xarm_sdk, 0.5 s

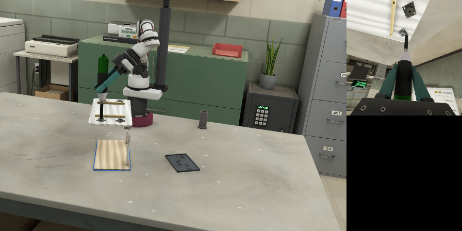R 566 10 316, 35 -62 -70, 87 50 0, 35. Camera 1778 473 669, -94 -15 -32, -19 98 9
arm.set_servo_cartesian([566.0, 9.9, 315.9, -179.7, 45.4, 120.3])
arm.set_gripper_position(376)

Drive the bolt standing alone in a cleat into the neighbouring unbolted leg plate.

arm.set_servo_cartesian([565.9, 10.2, 310.1, -179.8, 45.4, 120.3])
arm.set_gripper_position(271)
